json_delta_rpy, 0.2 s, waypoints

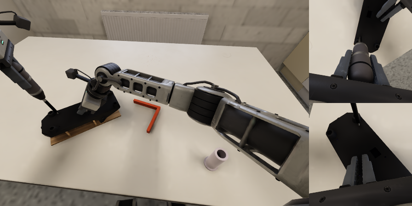R 448 235 86, 0 68 -73, 100 0 0, 9. L 456 338 233, 1 -1 -100, -91 -42 -1, 35. Base. Head -6 50. Camera 117 -8 489, 64 -7 -77, -10 -99 0

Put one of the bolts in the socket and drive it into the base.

{"right": {"position": {"x": -0.3, "y": -0.3, "z": 0.4}, "grip": 0.09}, "left": {"position": {"x": 0.0, "y": 0.0, "z": -1.0}, "rotation": {"roll": 0.0, "pitch": -0.1, "yaw": 0.0}, "grip": 0.23}, "base": {"forward": -0.1, "left": 0.0, "turn_left": 0.0}}
